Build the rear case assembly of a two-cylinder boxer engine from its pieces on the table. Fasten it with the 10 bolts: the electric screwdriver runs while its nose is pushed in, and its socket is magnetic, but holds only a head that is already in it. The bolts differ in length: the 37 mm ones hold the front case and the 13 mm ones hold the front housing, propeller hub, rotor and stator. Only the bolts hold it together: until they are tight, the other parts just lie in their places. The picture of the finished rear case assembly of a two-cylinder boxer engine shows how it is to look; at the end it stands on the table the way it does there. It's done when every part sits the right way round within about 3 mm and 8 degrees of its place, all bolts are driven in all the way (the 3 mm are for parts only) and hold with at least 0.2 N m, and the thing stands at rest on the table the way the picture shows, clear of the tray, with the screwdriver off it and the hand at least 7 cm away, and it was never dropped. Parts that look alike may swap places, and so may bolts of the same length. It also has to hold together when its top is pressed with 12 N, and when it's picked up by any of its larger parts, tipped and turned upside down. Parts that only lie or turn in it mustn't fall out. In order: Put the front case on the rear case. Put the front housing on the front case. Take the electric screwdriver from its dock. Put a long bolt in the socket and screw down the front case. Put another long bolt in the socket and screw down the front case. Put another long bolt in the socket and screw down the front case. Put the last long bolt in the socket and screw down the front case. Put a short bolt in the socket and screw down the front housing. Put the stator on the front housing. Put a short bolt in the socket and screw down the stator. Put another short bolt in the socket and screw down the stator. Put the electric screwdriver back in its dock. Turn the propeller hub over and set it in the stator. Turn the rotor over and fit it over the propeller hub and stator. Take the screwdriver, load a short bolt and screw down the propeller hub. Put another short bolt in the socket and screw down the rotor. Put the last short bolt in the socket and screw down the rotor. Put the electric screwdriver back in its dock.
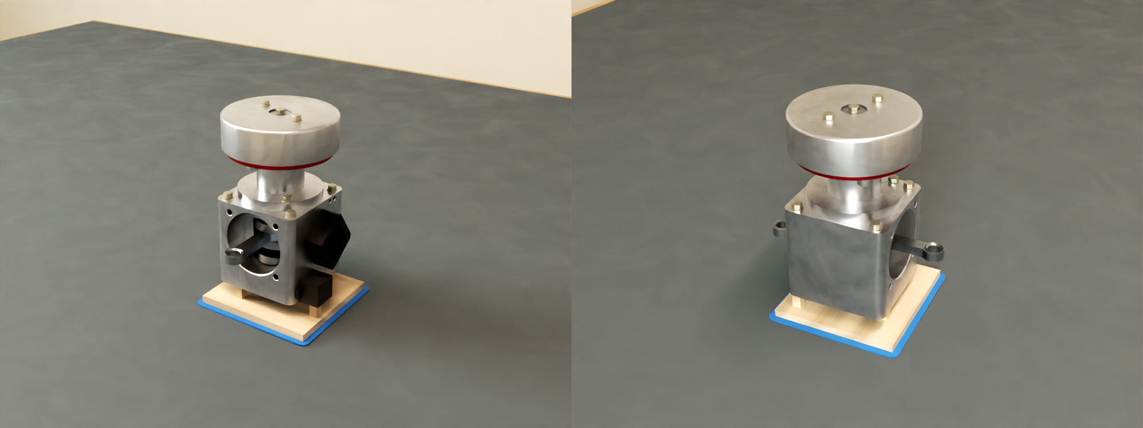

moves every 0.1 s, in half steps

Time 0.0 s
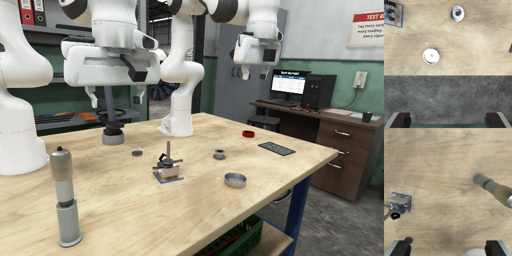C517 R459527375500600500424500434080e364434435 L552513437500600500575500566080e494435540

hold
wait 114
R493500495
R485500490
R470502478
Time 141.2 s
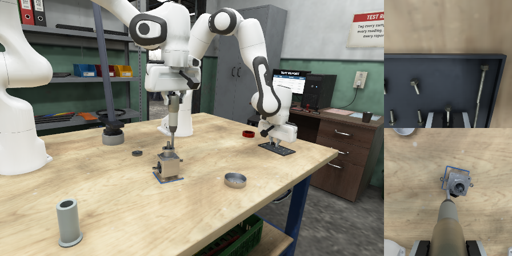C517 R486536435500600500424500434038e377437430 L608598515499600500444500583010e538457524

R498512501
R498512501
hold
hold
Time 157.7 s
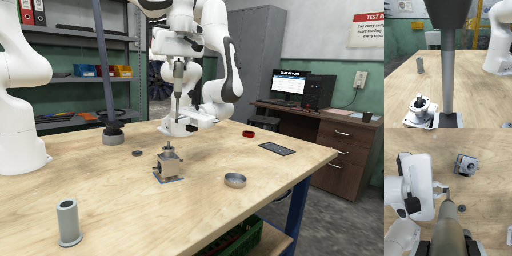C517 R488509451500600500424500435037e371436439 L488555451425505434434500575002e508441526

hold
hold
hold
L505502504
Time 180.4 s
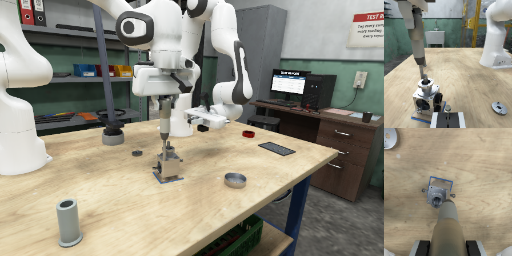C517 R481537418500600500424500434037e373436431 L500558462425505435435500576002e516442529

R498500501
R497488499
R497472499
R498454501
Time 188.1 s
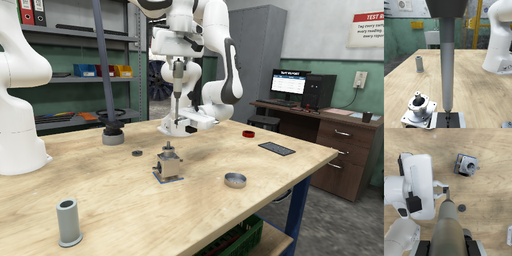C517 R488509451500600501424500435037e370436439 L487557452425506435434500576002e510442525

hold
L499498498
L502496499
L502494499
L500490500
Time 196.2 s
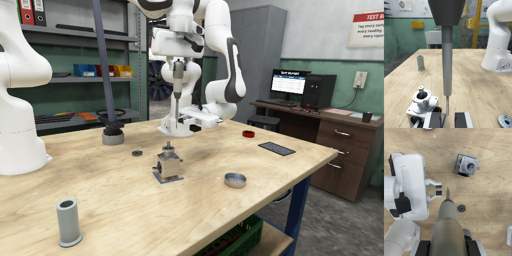C517 R488510451500600500424500434037e371436439 L492556455425506435434501576014e511441527

R503500480 L516504512494500489500
R504500470 L527504520491502480500
R505500459 L540506528487504468500
R506502444 L551508534481506458500
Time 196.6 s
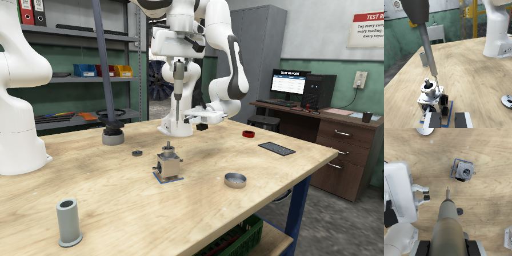C517 R489510444500600500425500434037e371436438 L498557460425514435438518576014e509440530

R508504436 L557510537479510452500
R510502435 L560510535479512450500
R509502438 L561512537479514450500
R508506443 L561512537479516450500
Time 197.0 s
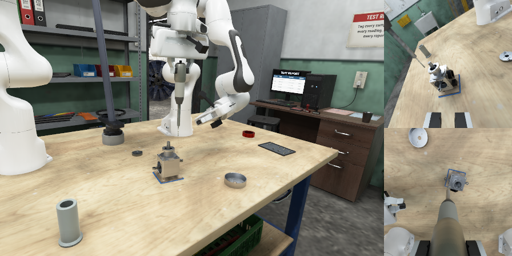C517 R491511431500600500425500434037e373436434 L511560468428531438457550575014e507438536

R506516453 L564512538479518450500
R504522466 L563512536479520450500
R502532478 L564512538480522452500
R500538491 L566510537482524451500
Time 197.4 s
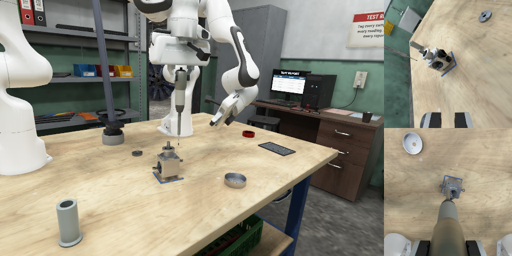C517 R492517424500600500424500435037e375437431 L524562476433547442491572569014e505436540

R499540498 L566510537483526452500
R498534501 L567508534483528452500
R499524498 L565510535486530453500
R498514501 L565510535487530455500
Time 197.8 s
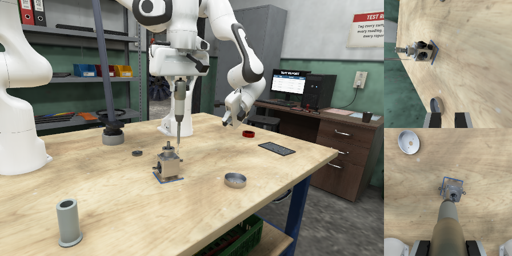C517 R492524424500600500424500435037e377438429 L538564484441562449530576557014e505436542

R498508501 L565512535488532457500
L566512537488536457500
L566512537489538458500
L565512535491538459500
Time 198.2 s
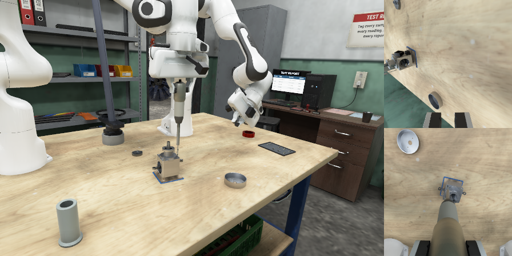C517 R491525424500600500424500435037e377438429 L550566491448573456562568540014e507436543

L563514536491538459500
L564516538492540461500
L561518537495542462500
L562518534496544463500
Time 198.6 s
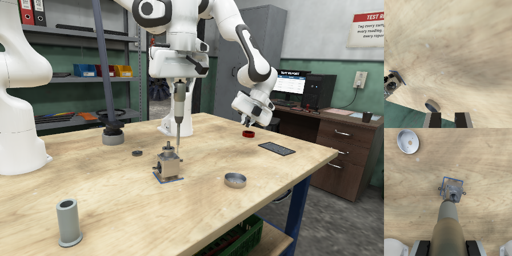C517 R491525424500600500424500435037e377438429 L565570499461585466589545510014e510437543

L562518534497544465500
L563520536500546466500
L562520534502546467500
L562522534503546469500
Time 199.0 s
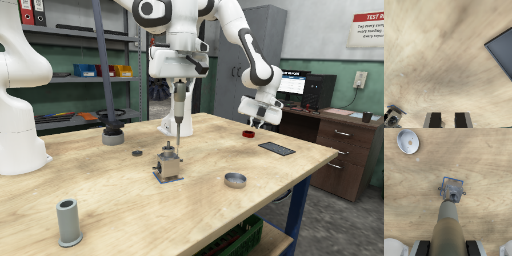C517 R491525424500600500424500435037e377438429 L579574507472593477595522477014e515439541

L562522534504548470500
L563524536505550472500
L562528534506550474500
L563532532509550475500
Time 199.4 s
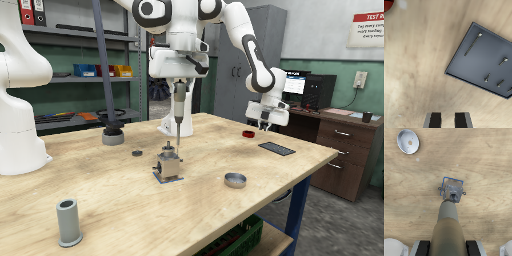C517 R491525424500600500424500435037e377438429 L592579514485598488583506444014e522442540

L559536529510548476500
L552538528511546478500
L541538525508540482500
L531534519508530486500
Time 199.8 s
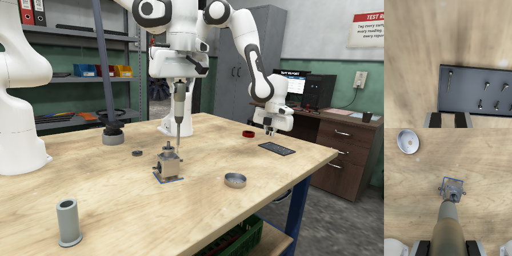C517 R491525424500600500424500435037e377438429 L602586520496600498561500421014e531447538

L520528512506518490500
L511520503503510494500
L503512501
hold
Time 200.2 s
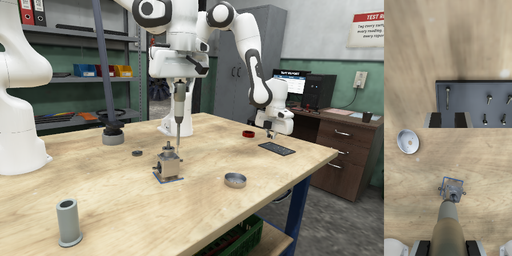C517 R491525424500600500424500435037e377438429 L604590521500600500555500417014e535450536

L498502501
hold
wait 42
R500500500
R502508499
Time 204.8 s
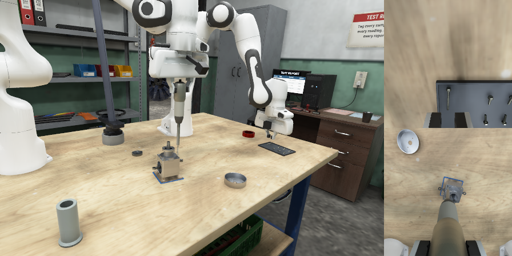C517 R491525424500600500424500435037e377438429 L604590521500600500556500417014e535450536

R502516499
R500516500
hold
R500500500
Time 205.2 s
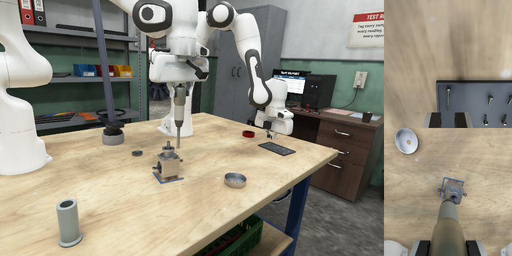C517 R492528424500600500424500435037e378438428 L604590521500600500556500417014e535450536

hold
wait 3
L502500499500500500496
R500502500 L503504501
R500506500 L504512503500502500500
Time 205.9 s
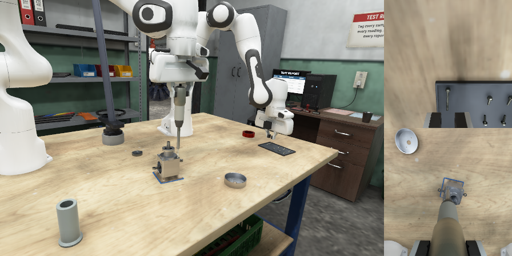C517 R492528424500600500424500435037e378438428 L604590521500600500556500417013e535451536

R500516500 L506520503
R500522500 L508524502
R500524500 L508522502
R500516500 L504518503
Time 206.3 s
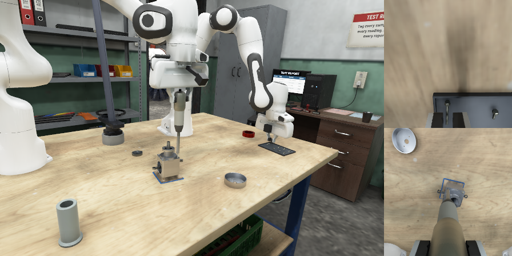C517 R492532424500600500424500435037e380439426 L606595522500600500555500416010e539454536

R500510500 L503512501
R500506500 L502506499500502500500
R500506500 L503500496
R500506500 L502500495
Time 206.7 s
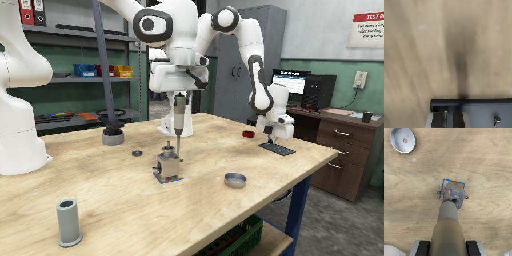C517 R492535424500600500424500435037e380439425 L606597522500600500554500416010e540455536

R500506500 L502500495500502500500
R500508500 L497502495500506500500
R500510500 L494502497500508500500
R498510501 L494502497500508500500
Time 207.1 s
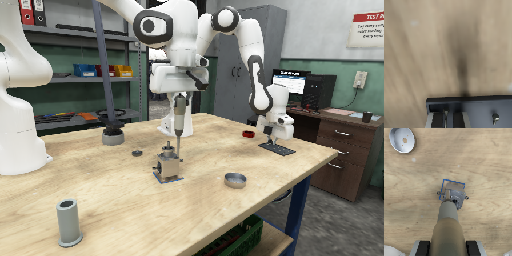C517 R492535424500600500424500434037e381439425 L606597521500600500551500414010e540455535

R498510501 L496500497
R498510501 L498502496500502500500
R499510498 L499504498
R499510498
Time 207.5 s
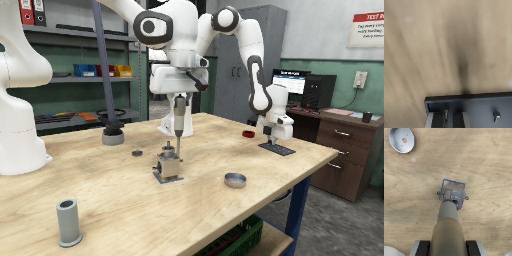C517 R492536424500600500425500434037e381439425 L605597520500600500549500413010e540455535

L500504500
R498510501 L500502500
hold
hold
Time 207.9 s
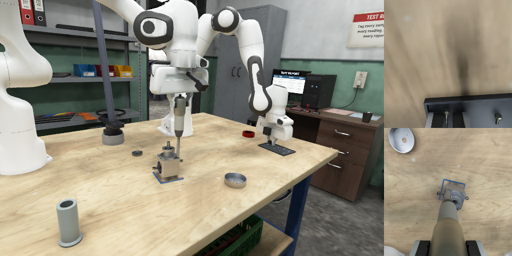C517 R492536424500600500424500434037e381440425 L605598520500600500549500413010e541455535

hold
hold
L500500500500500500490
hold
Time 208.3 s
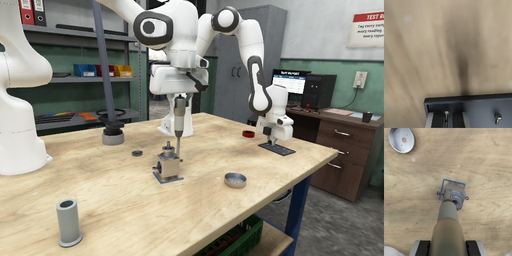C517 R492536424500600500424500434037e381440425 L605598520500600500549500413010e541455535

hold
hold
hold
hold
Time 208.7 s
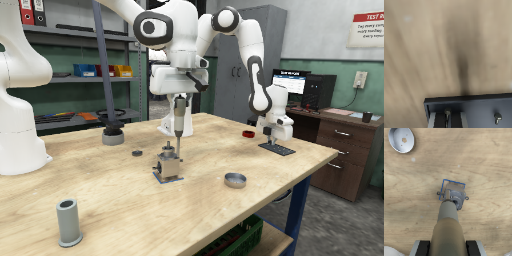C517 R492536424500600500425500434037e381440425 L605598520500600500549500413006e541455535

hold
hold
hold
hold
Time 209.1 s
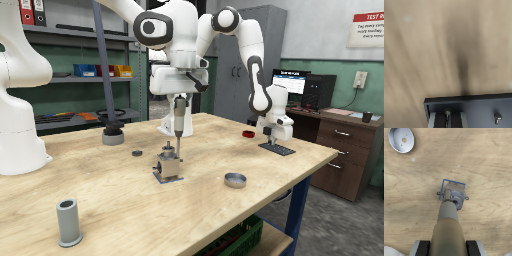C517 R492536424500600500424500434037e381440425 L605598520500600500549500413006e541455535

hold
hold
hold
hold
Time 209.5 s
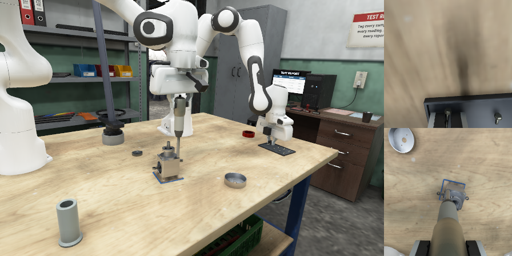C517 R492536424500600500425500434037e381440425 L605598520500600500549500413006e541455535

hold
hold
hold
hold
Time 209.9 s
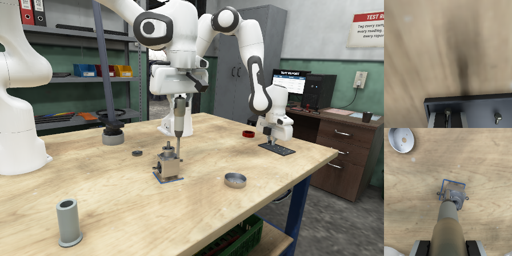C517 R492537424500600500425500434037e381440425 L605598520500600500549500413006e541455535

hold
R499506498
L501498502
hold
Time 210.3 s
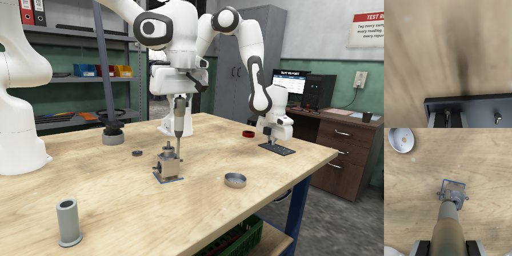C517 R492537424500600501425500434037e381440425 L605598520500600500549500413006e541455535

R499508498 L500498500500500500514
L500500500500500500504
L500500500
hold
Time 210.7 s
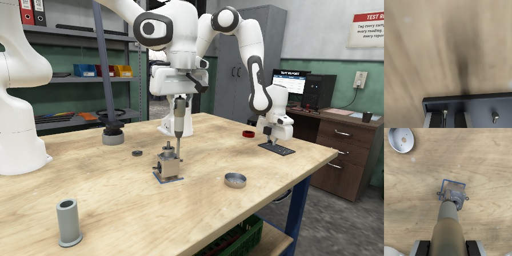C517 R492537424500600501424500434037e381440425 L605597520500600500549500413010e540455535

hold
R498508501
hold
hold
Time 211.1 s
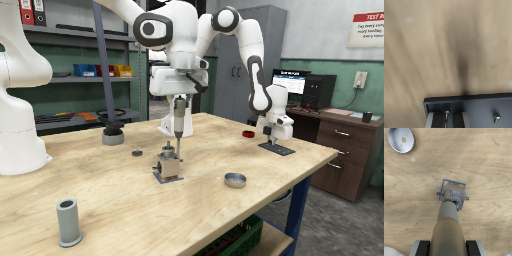C517 R492537424500600500424500434037e381440425 L605597520500600500549500413010e540455535

hold
hold
hold
hold
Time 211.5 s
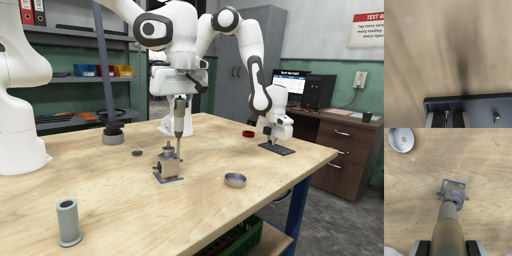C517 R492537424500600500425500434037e381440425 L605597520500600500549500413010e540455535

hold
hold
hold
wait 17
L500498500
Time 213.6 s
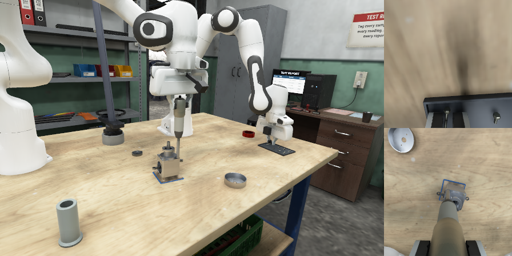C517 R492537424500600500425500434037e381440425 L605597520500600500549500413010e540455535

L500494500
L500488500
L500482500
L500476500500500500504
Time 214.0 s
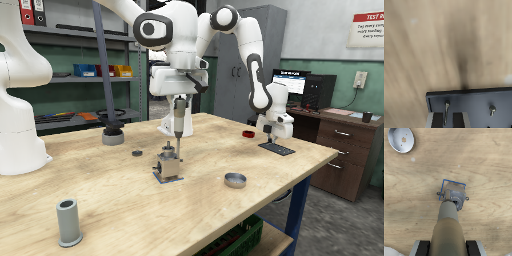C517 R492537424500600500425500434037e381440425 L605594520500600500549500413010e539454536

L498474501
L498476501
L500482500
L500490500
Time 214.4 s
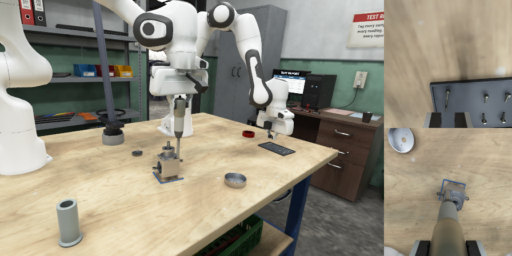C517 R492537424500600500425500434037e381440425 L605590520500600500549500413014e535451537

hold
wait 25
L500500500500500500496
L500506500500502500500
L500512500500504500500
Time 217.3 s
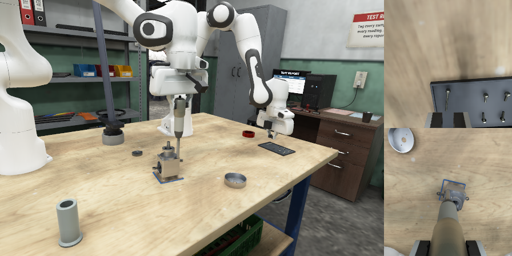C517 R492537424500600500425500434037e381440425 L605590520500600500549500413010e535451537

L499520498500508500500
L498524496500510500500
L496526497500508500500
L497522499500506500500
